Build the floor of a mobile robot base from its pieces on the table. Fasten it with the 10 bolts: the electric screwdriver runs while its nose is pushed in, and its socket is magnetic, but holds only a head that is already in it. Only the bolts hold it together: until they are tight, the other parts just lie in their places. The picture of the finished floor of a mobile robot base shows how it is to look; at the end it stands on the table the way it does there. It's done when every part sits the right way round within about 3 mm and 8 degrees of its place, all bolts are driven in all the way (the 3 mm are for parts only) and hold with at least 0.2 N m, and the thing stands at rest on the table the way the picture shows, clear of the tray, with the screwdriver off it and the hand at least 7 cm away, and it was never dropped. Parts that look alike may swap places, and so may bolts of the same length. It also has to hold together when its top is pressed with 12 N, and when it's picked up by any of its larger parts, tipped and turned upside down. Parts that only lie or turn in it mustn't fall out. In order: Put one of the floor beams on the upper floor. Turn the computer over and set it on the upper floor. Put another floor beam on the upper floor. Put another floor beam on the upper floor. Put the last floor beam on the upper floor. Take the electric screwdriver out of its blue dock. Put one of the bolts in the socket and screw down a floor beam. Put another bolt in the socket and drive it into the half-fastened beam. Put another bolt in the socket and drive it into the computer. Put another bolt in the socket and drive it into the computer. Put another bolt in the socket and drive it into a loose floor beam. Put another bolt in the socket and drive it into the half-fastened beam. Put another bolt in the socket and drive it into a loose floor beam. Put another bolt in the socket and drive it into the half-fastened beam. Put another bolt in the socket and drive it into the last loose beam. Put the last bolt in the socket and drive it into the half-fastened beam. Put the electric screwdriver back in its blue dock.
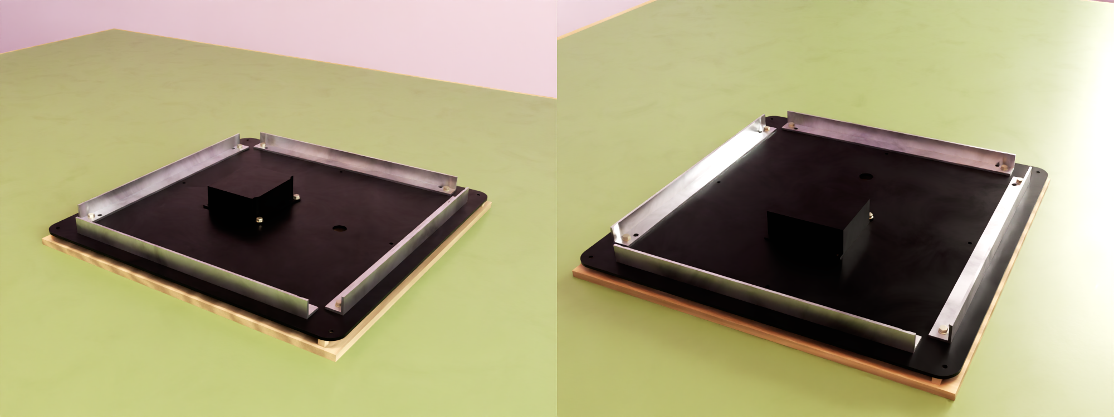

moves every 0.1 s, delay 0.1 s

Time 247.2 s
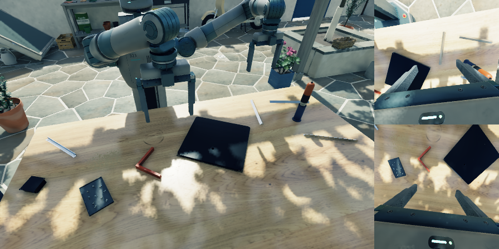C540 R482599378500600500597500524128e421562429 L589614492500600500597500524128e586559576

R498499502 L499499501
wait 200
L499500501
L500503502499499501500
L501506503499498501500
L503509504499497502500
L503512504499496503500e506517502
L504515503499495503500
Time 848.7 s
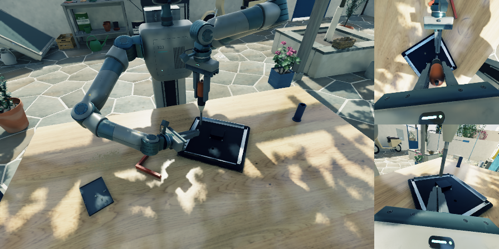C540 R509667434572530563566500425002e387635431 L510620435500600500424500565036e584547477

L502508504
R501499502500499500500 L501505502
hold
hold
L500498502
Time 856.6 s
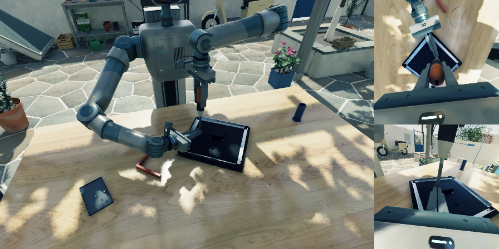C540 R510667436570529566569500427001e389635430 L510627435500600501438499578036e585551476

hold
L500498501500503500500
L500498502500502500500
L500498502
hold
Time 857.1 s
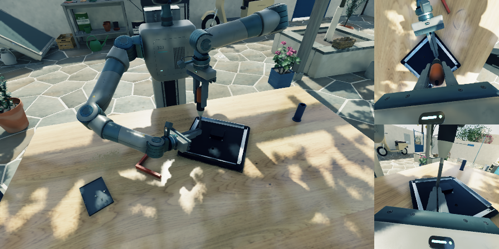C540 R510667436570528566569500427002e389636430 L510627435500600501439500580036e585552475

hold
hold
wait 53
R500499501500500500514
R500499501500500500508
hold
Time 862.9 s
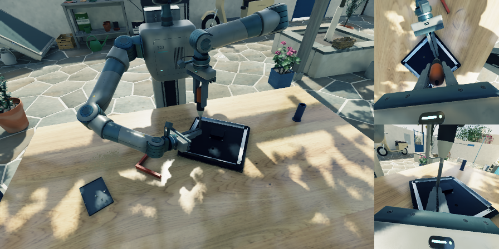C540 R510667436570528566569500427009e389636430 L510627435500600501440500580036e584552475

hold
R499500501
R497500498
R492501494
R485501487499501501500
R475502481498502502504 L502498501
R464503473496505504500 L506498503
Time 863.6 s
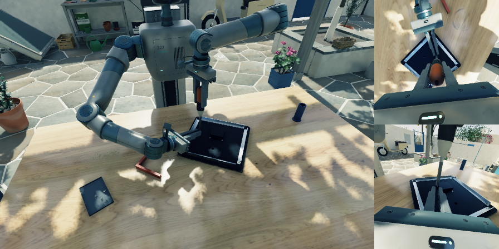C540 R507667433570529566568500427009e387635431 L510627435500600501440500580036e584552475

R454504467494508506500 L513499505
R445503464493511509500e455476508 L524500509
R441502462492513511500 L536501512
R440501461492515513500 L549502515
R440500461492515513500 L558503518e545511535
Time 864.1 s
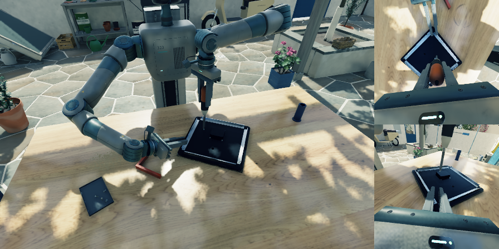C540 R487669418574542553558500419013e368626434 L518627438500600500440500580036e594554481

R440501460492515514500 L564505519
R438501460492515514500e463471514 L565505519
R436500459493515514500 L565504519
R435500460494516514500 L565503518e541516545
R435500460495516515500 L565504517
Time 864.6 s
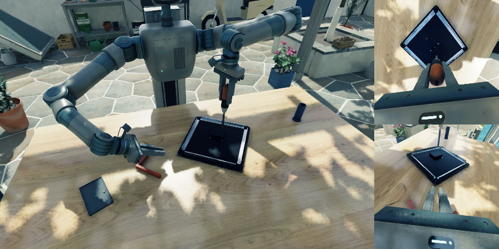C540 R462670401573560531539500408013e352614440 L544630445500600500440500580036e613560500

R435500460495515515500 L563505515
R435499460496515516500 L556508514e528517538
R435499460497515516500 L545510511
R434500461497515516500 L532514509
R433501462498515516500 L520517506
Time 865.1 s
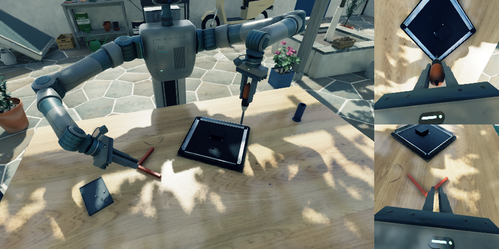C540 R436670384563576512518501402013e344606445 L567633451500600501440500580036e624567515

R432501463498516516500 L510518504
R433500463499516516500e499484500 L504515501
R435501464500515516500 L501510501
R440503467500514515500 L501506501
R450509473500512513500
